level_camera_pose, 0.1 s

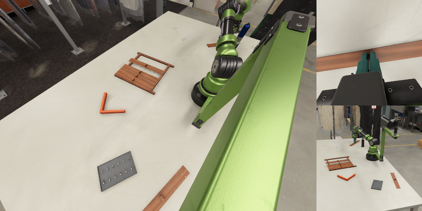R 542 512 869, -1 100 0, 98 1 20, 7. Camera 528, 0 88 48, 100 0 0
R635628467499600500598501520007

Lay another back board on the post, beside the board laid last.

R635627467499600500598501520000
